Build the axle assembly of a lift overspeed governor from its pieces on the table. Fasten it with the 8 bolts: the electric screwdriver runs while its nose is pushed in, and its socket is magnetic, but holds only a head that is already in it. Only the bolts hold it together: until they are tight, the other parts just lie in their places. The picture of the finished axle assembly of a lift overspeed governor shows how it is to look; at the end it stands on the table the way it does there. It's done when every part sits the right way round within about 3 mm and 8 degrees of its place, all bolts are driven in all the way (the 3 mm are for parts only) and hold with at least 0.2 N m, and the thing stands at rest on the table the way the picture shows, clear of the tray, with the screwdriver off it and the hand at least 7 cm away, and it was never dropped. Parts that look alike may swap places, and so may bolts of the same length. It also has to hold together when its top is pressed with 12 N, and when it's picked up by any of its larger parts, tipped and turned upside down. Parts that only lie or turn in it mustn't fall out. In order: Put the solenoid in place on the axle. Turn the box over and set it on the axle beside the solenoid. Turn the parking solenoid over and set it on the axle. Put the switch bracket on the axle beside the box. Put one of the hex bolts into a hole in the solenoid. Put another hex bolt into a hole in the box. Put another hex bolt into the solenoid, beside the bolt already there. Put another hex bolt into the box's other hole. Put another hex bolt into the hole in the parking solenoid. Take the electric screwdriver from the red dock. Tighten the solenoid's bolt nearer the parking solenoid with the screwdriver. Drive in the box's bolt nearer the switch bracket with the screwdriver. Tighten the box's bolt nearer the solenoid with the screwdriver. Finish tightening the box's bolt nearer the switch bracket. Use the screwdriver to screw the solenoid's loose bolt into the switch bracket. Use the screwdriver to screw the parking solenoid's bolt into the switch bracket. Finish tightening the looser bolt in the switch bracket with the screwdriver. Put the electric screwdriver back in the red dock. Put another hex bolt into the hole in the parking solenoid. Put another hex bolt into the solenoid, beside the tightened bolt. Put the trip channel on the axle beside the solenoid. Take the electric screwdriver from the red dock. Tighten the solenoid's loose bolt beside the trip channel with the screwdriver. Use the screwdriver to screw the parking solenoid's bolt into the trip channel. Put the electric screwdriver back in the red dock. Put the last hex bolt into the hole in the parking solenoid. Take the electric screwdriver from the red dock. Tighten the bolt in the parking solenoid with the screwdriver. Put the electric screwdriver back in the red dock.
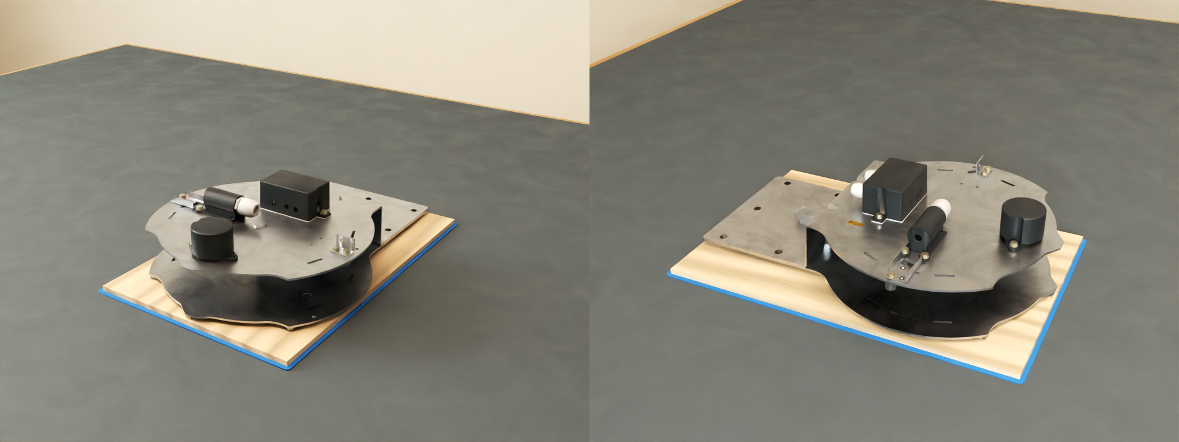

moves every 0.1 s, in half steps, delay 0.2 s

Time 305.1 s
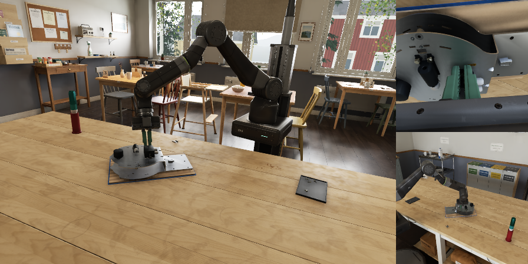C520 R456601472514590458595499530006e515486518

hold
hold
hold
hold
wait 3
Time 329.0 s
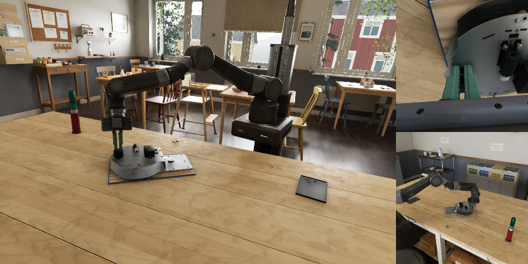C520 R429600462513590458596500529006e504510514

hold
hold
hold
R504498498
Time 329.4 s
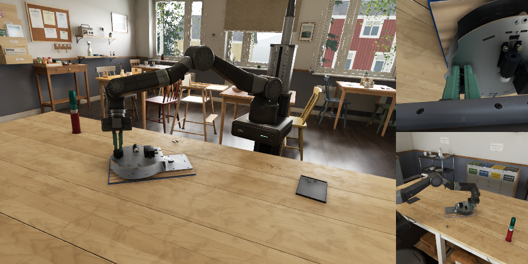C520 R429600462513590458596500529006e503510514

hold
R503500501
R503500501
R503500501
R503500501
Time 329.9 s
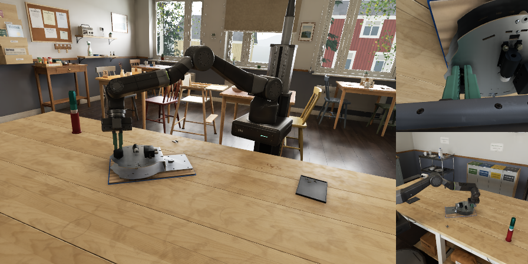C520 R429600462513590458596500529006e503510514

hold
R503498501
hold
hold
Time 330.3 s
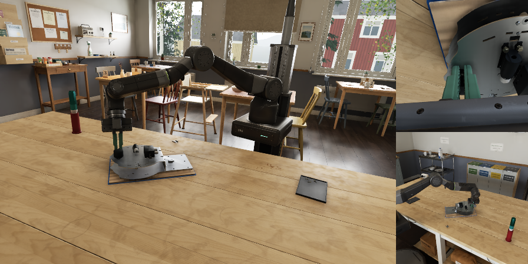C520 R429601462513590458596500529006e503511514

hold
hold
hold
hold
hold
R503498501500500500504
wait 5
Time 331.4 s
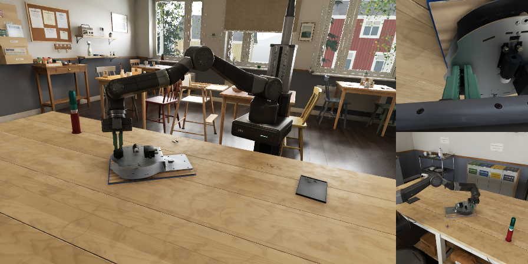C520 R429601462513590458596500529011e503511514

hold
hold
hold
hold
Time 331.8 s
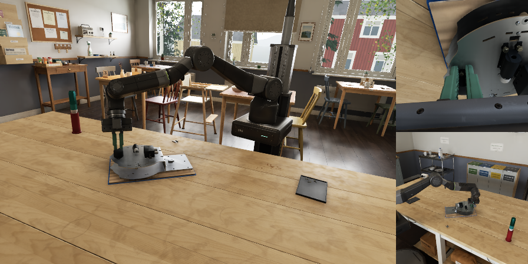C520 R429601462513590458596500529010e503511514

hold
hold
hold
hold
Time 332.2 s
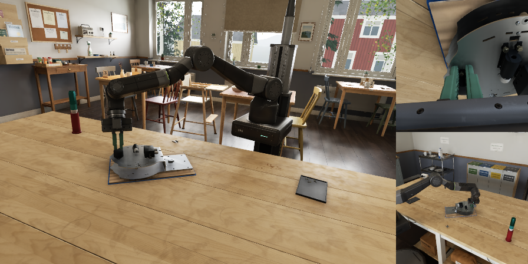C520 R429601462513590458596500529010e503511514

hold
hold
hold
hold
hold
